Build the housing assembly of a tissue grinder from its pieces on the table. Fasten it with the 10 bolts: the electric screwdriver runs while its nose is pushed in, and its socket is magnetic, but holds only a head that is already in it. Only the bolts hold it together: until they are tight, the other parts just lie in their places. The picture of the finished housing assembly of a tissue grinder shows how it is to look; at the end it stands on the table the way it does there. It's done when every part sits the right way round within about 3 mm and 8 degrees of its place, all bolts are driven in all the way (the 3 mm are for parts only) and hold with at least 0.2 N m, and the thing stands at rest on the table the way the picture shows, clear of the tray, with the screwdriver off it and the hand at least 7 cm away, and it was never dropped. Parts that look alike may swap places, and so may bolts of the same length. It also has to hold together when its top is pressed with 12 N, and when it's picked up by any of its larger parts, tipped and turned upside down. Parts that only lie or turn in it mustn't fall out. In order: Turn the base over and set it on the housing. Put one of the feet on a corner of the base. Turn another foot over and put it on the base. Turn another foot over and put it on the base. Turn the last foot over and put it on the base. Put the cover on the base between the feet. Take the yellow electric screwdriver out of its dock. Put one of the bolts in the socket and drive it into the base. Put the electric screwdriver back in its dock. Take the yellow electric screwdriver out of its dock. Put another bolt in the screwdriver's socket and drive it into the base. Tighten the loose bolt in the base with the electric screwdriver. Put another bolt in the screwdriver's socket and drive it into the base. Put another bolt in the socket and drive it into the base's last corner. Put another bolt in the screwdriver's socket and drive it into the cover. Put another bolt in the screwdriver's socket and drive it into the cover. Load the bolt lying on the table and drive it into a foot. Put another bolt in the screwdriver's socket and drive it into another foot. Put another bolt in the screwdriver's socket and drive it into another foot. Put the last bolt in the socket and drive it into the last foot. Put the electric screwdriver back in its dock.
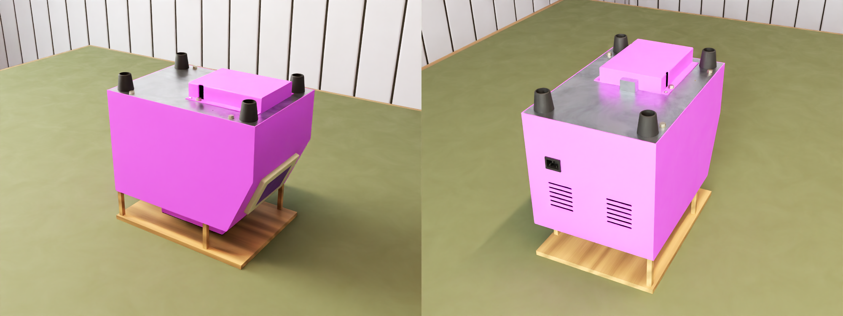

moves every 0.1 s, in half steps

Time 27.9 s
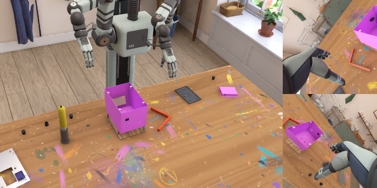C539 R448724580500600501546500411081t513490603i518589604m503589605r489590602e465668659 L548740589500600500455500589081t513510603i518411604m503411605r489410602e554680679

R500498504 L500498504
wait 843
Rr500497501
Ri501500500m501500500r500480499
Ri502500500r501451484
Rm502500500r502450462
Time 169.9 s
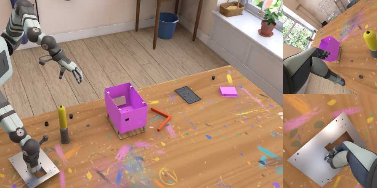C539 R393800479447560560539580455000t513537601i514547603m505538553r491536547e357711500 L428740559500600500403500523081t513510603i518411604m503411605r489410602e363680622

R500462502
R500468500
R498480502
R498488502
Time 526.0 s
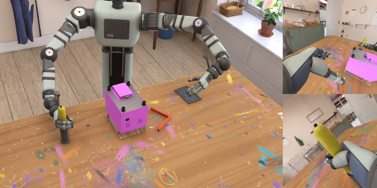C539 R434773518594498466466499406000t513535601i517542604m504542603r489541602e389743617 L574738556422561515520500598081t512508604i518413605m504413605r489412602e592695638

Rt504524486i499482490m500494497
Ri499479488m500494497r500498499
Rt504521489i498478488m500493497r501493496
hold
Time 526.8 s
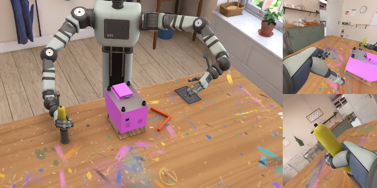C539 R434773518594498466466499406000t513538601i518542605m506539603r490536601e389743617 L574738556422561515520500598081t512508604i518413605m504413605r489412602e592695638

Rr501498499
R500496502
R500492502
R498486504r500499500
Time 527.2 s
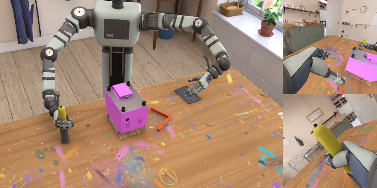C539 R434773518594498466466500406000t513538601i518542605m506539603r490535600e389743616 L574738556422561515520500598081t512508604i518413605m504413605r489412602e592695638

R498478504r500501500
R498474504r500500501
R498474502r500499500
R498480502t504523487
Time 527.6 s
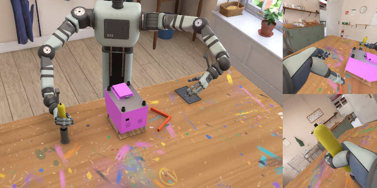C539 R434769518594498466466499406000t513538601i518542605m506539603r490535601e386740617 L574738556422561515520500598081t512508604i518413605m504413605r489412602e592695638

R498486502i497476486
hold
R498494502i497477486
Ri497478487
Ri497477486
R500496504i497476485
hold
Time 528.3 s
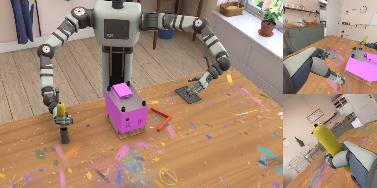C539 R434768518594498466466499406000t513538601i518541605m506539603r490535601e385739617 L574738556422561515520500598081t512508604i518413605m504413605r489412602e592695638

hold
Rt504523488
hold
Rr501498499
hold
hold
Rr500499499
hold
Rt505523488
Rr500501500
hold
hold
Rt505522488
hold
Ri497476485
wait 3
Ri497475485
Rt505522489
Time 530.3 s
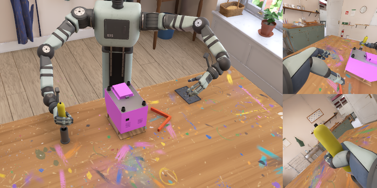C539 R434768518594498466466499406000t513538601i518541605m506539603r491535600e385738617 L574738556422561515520500598081t512508604i518413605m504413605r489412602e592695638

Ri497476486
Ri497476486
hold
hold
Ri497476485
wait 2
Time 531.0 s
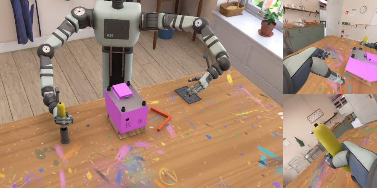C539 R434768518594498466466499406000t513537601i518541605m506539603r491535600e385738617 L574738556422561515520500598081t512508604i518413605m504413605r489412602e592695638

hold
Ri497476485
Rt505521489
Rr500501500
Ri497475484
hold
hold
hold
hold
hold
Rt505521490
hold
hold
Ri497476485
hold
hold
hold
Ri497475484
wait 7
Rr500501500
hold
Rt505520490r500499500
Rr500499500
hold
Rt505521490r500499500
hold
Rr500498499
hold
hold
hold
Ri497474483
Rr501499500
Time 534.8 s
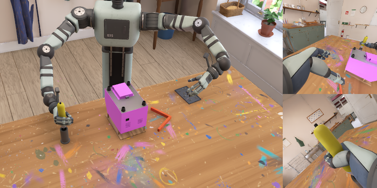C539 R434768518594498466466499406000t513537602i518541604m506539603r490535599e385738617 L574738556422561515520500598081t512508604i518413605m504413605r489412602e592695638

hold
hold
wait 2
R498494502
R498486502r500499499
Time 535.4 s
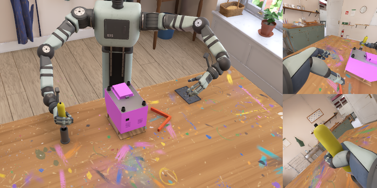C539 R434768518594498466466499406000t513537602i518541604m506539603r491534600e385738617 L574738556422561515520500598081t512508604i518413605m504413605r489412602e592695638

R498474504
R498460504
R498446502
R500434502500500502500
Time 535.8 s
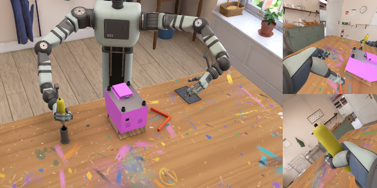C539 R434760518594498466466500406000t513537602i518541604m506539603r491534599e382733617 L574738556422561515520500598081t512508604i518413605m504413605r489412602e592695638

R502428504
R505426508e477462509
R511426511500498502500
R522428518500496502500
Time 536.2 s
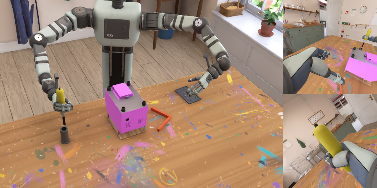C539 R436745519594498466466500406000t513537602i518541604m506539603r491534599e376724619 L574738556422561515520500598081t512508604i518413605m504413605r489412602e592695638

R537428526500494502500
R552430535500492502500
R561432542500490500500
R563434543500490500500i497473482
